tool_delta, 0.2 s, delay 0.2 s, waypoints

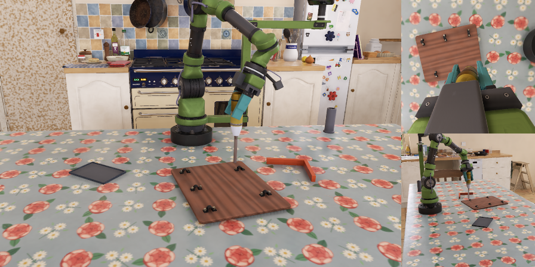R 100 240 950, -43 89 -14, -31 0 95, 41. Camera 433, 0 31 95, 100 -1 0

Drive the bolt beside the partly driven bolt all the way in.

R501498500501501501490
